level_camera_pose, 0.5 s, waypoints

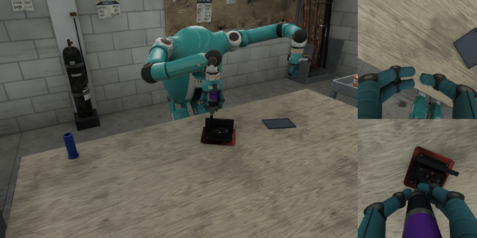R 134 495 1029, 0 100 7, 98 -2 21, 16, tips 0 -18 144, 12 8 143, -12 22 146. L 631 480 1351, 0 100 0, -59 0 -81, 7, tips 0 13 130, 12 -11 131, -12 -12 131. Base. Camera 664, -1 47 88, 100 3 0
R533624507500600507598498521016t500500500i500500500m500500500 L658620588500600500441500419007t500500500i500500500m500500500 B500500500

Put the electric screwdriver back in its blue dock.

R534625506500600507598498521001t500528484i500491496m500474488
